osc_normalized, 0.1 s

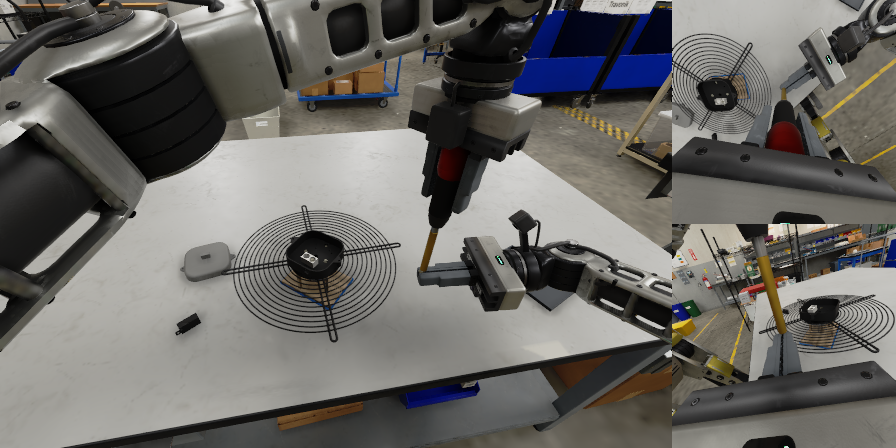R 424 -141 887, 0 99 -11, 100 0 0, 2. L 427 -135 1040, 0 -1 -100, -77 -63 0, 35. Base. Head 0 40. Camera 125 0 1244, 77 0 -64, 0 -100 0

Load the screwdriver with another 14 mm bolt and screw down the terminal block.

[0.002, -0.005, 0.001, 0.000, 0.000, 0.000, 0.99, -0.003, 0.003, 0.001, 0.000, -0.004, 0.103, 0.55, 0.000, 0.000, 0.000, 0.000, 0.000]
